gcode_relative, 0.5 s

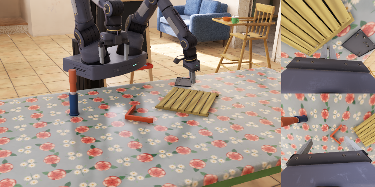R 433 -372 1022, 0 0 -100, 34 94 0, 110. L 545 126 824, 8 18 -98, -87 49 2, 6. Base. Camera 1514 -1470 1446, -60 72 -36, 76 65 2

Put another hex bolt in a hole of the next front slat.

T1 G91 G1 X-0.1 Y-0.3 Z-0.1 A0.0 B0.0 C0.0 S110.0
T2 G91 G1 X20.0 Y-14.5 Z-18.3 A10.6 B-6.0 C-10.7 S0.2
